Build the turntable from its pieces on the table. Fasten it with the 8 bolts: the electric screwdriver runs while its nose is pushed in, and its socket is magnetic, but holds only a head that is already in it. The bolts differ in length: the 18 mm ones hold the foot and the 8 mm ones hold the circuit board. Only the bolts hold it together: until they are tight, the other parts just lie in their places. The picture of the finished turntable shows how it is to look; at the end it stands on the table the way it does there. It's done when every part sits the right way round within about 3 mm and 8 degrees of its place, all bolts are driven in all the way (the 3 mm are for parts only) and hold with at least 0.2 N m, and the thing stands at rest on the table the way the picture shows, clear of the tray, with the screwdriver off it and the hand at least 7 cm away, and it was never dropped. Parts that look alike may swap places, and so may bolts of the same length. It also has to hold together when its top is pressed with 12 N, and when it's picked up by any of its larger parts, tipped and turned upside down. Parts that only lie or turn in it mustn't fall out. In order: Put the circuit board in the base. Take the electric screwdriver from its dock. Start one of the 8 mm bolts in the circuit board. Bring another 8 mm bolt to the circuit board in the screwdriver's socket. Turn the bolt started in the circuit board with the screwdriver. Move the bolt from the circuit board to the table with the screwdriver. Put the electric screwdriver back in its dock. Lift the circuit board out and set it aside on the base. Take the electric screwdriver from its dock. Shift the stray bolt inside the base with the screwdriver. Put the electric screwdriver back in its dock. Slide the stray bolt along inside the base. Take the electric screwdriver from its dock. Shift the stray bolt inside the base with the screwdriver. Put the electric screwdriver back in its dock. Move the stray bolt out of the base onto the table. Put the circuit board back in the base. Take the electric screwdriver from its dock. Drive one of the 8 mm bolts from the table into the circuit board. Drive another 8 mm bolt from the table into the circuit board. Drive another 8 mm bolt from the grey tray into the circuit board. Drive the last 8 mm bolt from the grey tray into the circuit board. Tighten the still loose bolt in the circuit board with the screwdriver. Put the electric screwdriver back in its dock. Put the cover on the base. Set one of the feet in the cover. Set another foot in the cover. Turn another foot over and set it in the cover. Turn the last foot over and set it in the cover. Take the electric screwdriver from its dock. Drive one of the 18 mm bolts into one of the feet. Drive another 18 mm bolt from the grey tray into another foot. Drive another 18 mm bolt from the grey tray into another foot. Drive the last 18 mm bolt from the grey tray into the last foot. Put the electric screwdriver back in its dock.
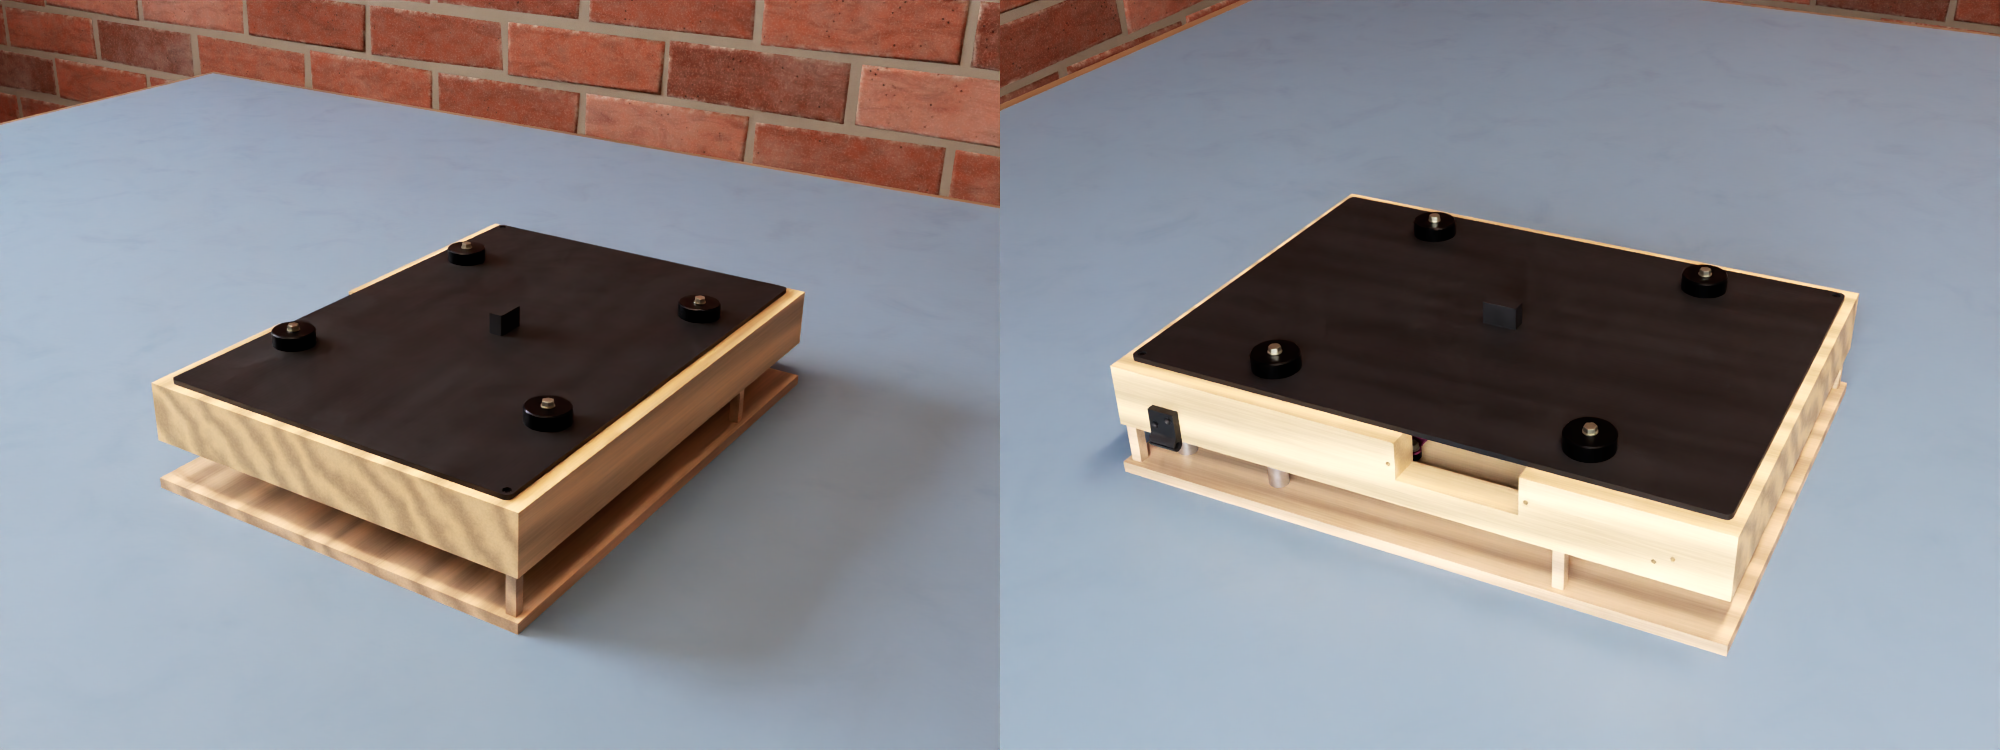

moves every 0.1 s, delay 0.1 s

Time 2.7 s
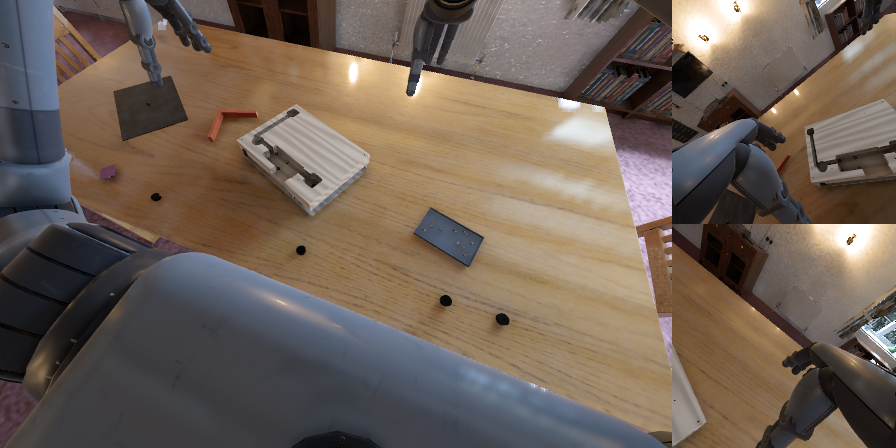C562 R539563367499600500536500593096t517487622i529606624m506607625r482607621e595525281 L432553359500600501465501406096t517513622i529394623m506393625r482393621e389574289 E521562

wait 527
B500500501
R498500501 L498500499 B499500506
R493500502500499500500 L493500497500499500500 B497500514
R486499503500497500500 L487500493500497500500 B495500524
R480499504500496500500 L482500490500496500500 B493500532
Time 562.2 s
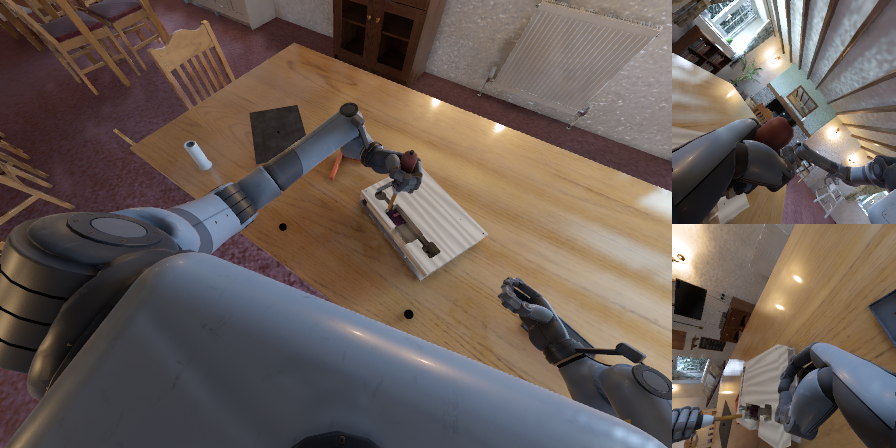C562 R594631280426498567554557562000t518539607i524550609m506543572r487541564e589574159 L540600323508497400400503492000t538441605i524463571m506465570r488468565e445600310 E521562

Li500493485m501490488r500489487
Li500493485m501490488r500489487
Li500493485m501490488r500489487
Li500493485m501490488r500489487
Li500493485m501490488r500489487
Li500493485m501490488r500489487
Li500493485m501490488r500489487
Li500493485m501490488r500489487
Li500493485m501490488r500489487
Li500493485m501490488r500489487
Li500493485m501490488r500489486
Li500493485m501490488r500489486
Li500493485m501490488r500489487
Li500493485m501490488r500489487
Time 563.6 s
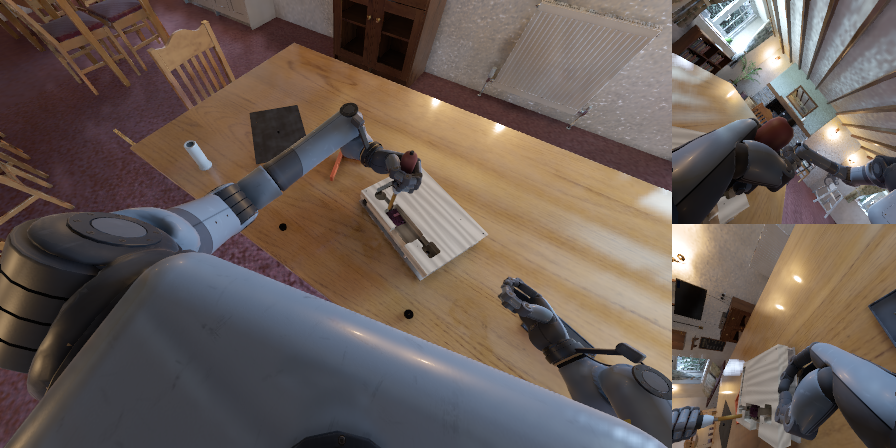C562 R594631280426498567554557562000t518539607i524550609m506543572r487541564e589574159 L540600323508497400400503492000t538441605i524463571m506465570r488468565e445600310 E521562

Li500493485m501490488r500489487
Li500493485m501490488r500489487
Li500493485m501490488r500489487
Li500493485m501490488r500489487
Li500493485m501490488r500489487
Li500493485m501490488r500489487
Li500493485m501490488r500489487
Li500493485m501490488r500489487
Li500493485m501490488r500489487
Li500493485m501490488r500489487
Li500493485m501490488r500489487
Li500493485m501490488r500489487
Li500493485m501490488r500489487
Li500493485m501490488r500489487
Li500493485m501490488r500489487
Li500493485m501490488r500489487
Li500493485m501490488r500489487
Li500493485m501490488r500489487
Li500493485m501490488r500489487
Li500493485m501489488r500489487
Li500493485m501489488r500489487
Li500493485m501490488r500489487
Li500493485m501490488r500489487
Li500493485m501490488r500489487
Li500493485m501490488r500489487
Li500493485m501490488r500489487
Li500493485m501490488r500489487
Li500493485m501490488r500489487
Li500493485m501490488r500489487
Li500493485m501490488r500489487
Li500493485m501490488r500489487
Li500493485m501490488r500489487
Li500493485m501490488r500489487
Li500493485m501490488r500489487
Li500493485m501490488r500489487
Li500493485m501490488r500489487
Li500493485m501490488r500489487
Li500493485m501490488r500489487
Li500493485m501490488r500489487
Li500493485m501490488r500489487
Li500493485m501490488r500489487
Li500493485m501490488r500489487
Li500493485m501490488r500489487
Li500493485m501490488r500489487
Li500493485m501490488r500489487
Li500493485m501490488r500489487
Li500493485m501490488r500489487
Li500493485m501490488r500489487
Li500493485m501490488r500489487
Li500493485m501490488r500489487
Li500493485m501490488r500489487
Li500493485m501490488r500489487
Li500493485m501490488r500489487
Li500493485m501490488r500489487
Li500493485m501490488r500489487
Li500493485m501490488r500489487
Li500493485m501490488r500489487
Li500493485m501490488r500489487
Li500493485m501490488r500489487
Li500493485m501490488r500489487
Li500493485m501490488r500489487
Li500493485m501490488r500489487
Li500493485m501490488r500489487
Li500493485m501490488r500489487
Li500493485m501490488r500489487
Li500493485m501490488r500489487
Li500493485m501490488r500489487
Li500493485m501490488r500489487
Li500493485m501490488r500489487
Li500493485m501490488r500489487
Li500493486m501490488r500489487
Li500493486m501490488r500489487
Li500493485m501490488r500489487
Li500493485m501490488r500489487
Li500493485m501490488r500489487
Li500493485m501490488r500489487
Li500493485m501490488r500489487
Li500493485m501490488r500489487
Li500493485m501490488r500489487
Li500493485m501490488r500489487
Li500493485m501490488r500489487
Li500493485m501490488r500489487
Li500493485m501490488r500488488
Li500493485m501490488r500488488
Li500493485m501490488r500489487
Li500493485m501490488r500489487
Li500493485m501490488r500489487
Li500493485m501490488r500489487
Li500493485m501490488r500489487
Li500493485m501490488r500489487
Li500493485m501490488r500489487
Li500493485m501490488r500489487
Li500493485m501490488r500489487
Li500493485m501490488r500489487
Li500493485m501490488r500489487
Li500493485m501490488r500489486
L500497500i500493485m501490488r500489486
L500493499i500493485m501490488r500489486
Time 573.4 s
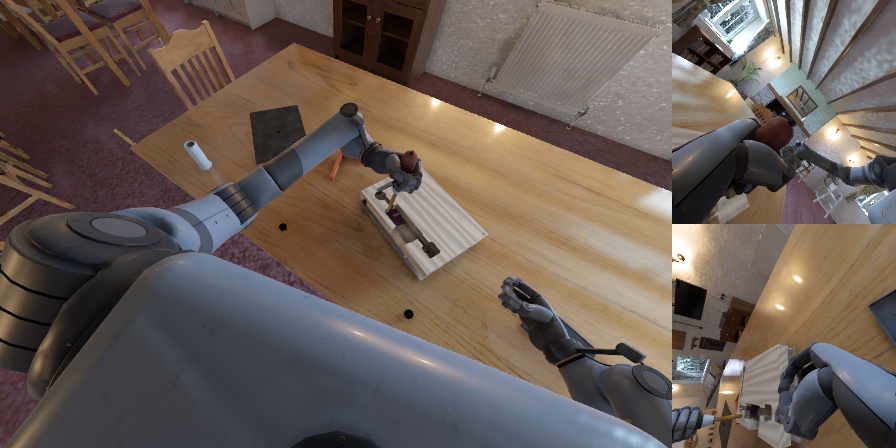C562 R594631280426498567554557562000t518539607i524550609m506543572r487541564e589575159 L540599323508497400400503492000t538441605i524463571m506464570r488468565e445600310 E521562

L501486498i500493485m501490488r500489487
L503478496i500493485m501490488r500489487
L507472493i500493485m501490488r500489487e497495505
L513472488i500493485m501490488r500489487
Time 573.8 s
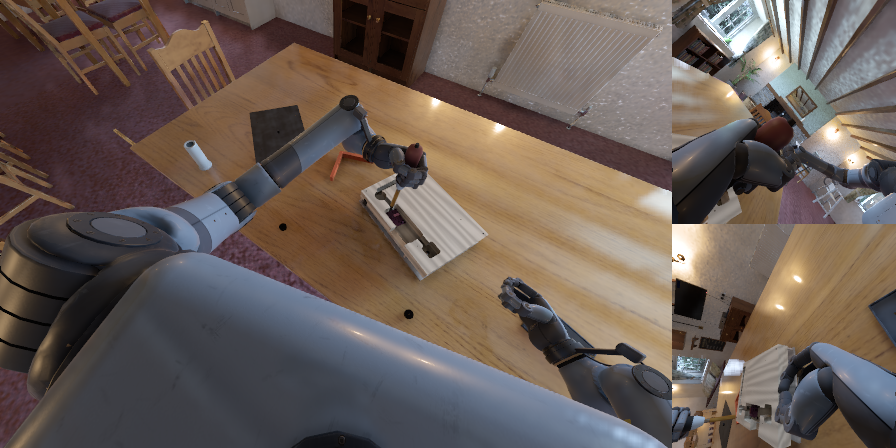C562 R594631280426498567554557562000t518539607i524550609m506543572r487541564e589575159 L542591321508497400400503492000t538441605i524463571m506465570r488468565e444598311 E521562

L519476482i500493485m501490488r500489487
L524480475i500493485m501490488r500489487
L527484469i500493486m501490488r500489487
L529486467i500493486m501490488r500489487
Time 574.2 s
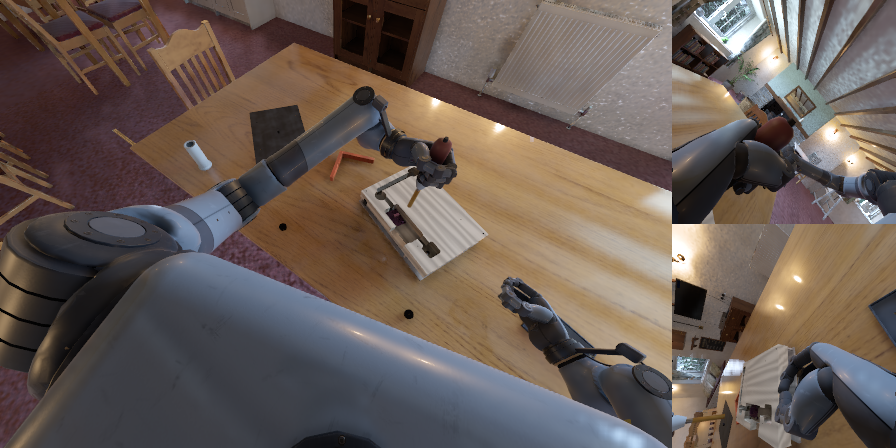C562 R594631280426498567554557562000t518539607i524550609m506543572r487541564e589574159 L552582311508497400400503492000t538441605i524463571m506464570r488468565e448599311 E521562

L529487466i500493485m501490488r500489487e512501499
L530487465i500493485m501490488r500489487
L531487466i500493485m501490488r500489487
L532487466i500493486m501490488r500489487
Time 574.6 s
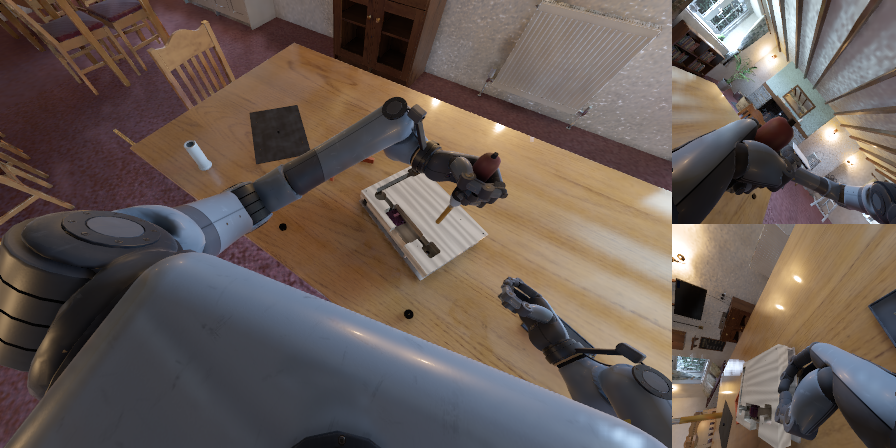C562 R594631280426499567554557562000t518539607i524550609m506543572r487541564e589574159 L566576296508497400400503492000t538441605i524463571m506464570r488468565e455599311 E521562

L532487467i500493486m501490488r500489487
L531485468i500493486m501490488r500489487
R499502500502500501500 L531484468i500493485m501490488r500489487e523491504
R498505501504498503500 L531484468i500493485m501490488r500489487e522483510
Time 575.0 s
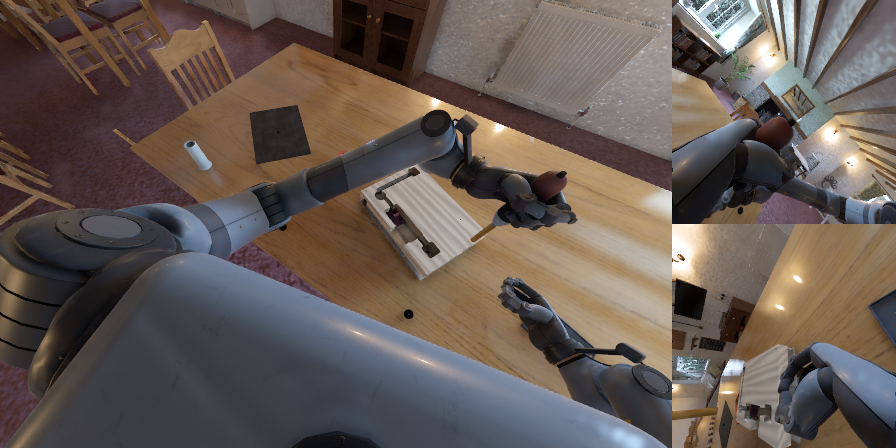C562 R594631280426497567554556562000t518539607i524550609m506543572r487541564e588576159 L580570281507497400400503492000t538441605i524463571m506464570r488468565e466597311 E521562

R497509503508497507500 L529486469i500493485m501490488r500489487e522483509
R496513505512495510500 L527487471i500493486m501490488r500489487
R495514505512495510500 L522489476i500493486m501490488r500489487
R495511504510496508500 L514493485i500493486m501490488r500489487
